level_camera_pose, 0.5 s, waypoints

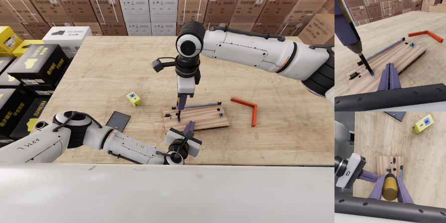R 55 436 307, 0 100 1, 1 -1 100, 34. L 114 555 267, 39 52 76, 89 0 -45, 2. Base. Camera 594, 0 85 52, 100 0 0
R514609327500600501501499600034 L528639317539552576589500455002 B500500500

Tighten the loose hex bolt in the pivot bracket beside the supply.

R514608327500600500502500600024 L528639317539552576589499455003
